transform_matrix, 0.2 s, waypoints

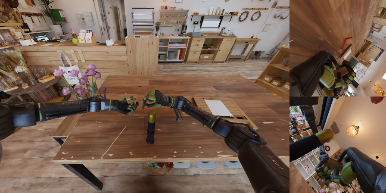R 513 0 196, 11 95 -29, -33 31 89, 16, tips 17 26 107, 17 67 108, 6 45 63, -10 43 56, -22 42 51. L 533 34 195, 0 -94 34, -34 32 88, 15, tips 17 -25 107, 17 -68 107, 7 -43 74, -10 -40 66, -21 -39 59. Base. Head -1 37. Camera 110 -1 550, 79 -1 -61, -1 -100 0
right matrix: -0.937 -0.333 0.106 0.513 -0.002 0.308 0.951 0.000 -0.349 0.891 -0.290 0.196; gripper: 0.016; thumb: 0.017 0.026 0.107; index: 0.017 0.067 0.108; middle: 0.006 0.045 0.063; ring: -0.010 0.043 0.056; little: -0.022 0.042 0.051
left matrix: 0.939 -0.343 0.002 0.533 0.119 0.319 -0.940 0.034 0.322 0.883 0.341 0.195; gripper: 0.015; thumb: 0.017 -0.025 0.107; index: 0.017 -0.068 0.107; middle: 0.007 -0.043 0.074; ring: -0.010 -0.040 0.066; little: -0.021 -0.039 0.059
base: 0.000 0.000 0.000
head: -0.012 0.652

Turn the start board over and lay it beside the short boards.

right matrix: -0.937 -0.333 0.106 0.513 -0.002 0.308 0.951 0.000 -0.350 0.891 -0.289 0.196; gripper: 0.000; thumb: 0.017 0.030 0.104; index: 0.018 0.060 0.105; ring: -0.010 0.042 0.057
left matrix: 0.939 -0.343 0.002 0.533 0.119 0.319 -0.940 0.034 0.322 0.883 0.340 0.202; gripper: 0.016; index: 0.017 -0.068 0.108; little: -0.021 -0.038 0.059
head: -0.010 0.653
